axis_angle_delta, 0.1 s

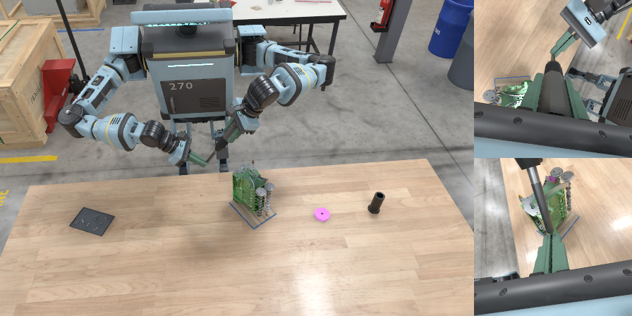R 458 25 259, 13 77 -62, 98 -18 -1, 2. L 475 122 404, -9 -50 -86, -93 -27 26, 31. Base. Camera 1338 77 1191, -69 6 -72, 9 100 0

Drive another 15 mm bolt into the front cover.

right position: 0.1 0.3 0.0; rotation: 0.98 -0.19 -0.01 0.4; gripper: 0.0
left position: 0.0 0.0 -0.1; rotation: 0.94 -0.33 0.11 0.6; gripper: 0.0
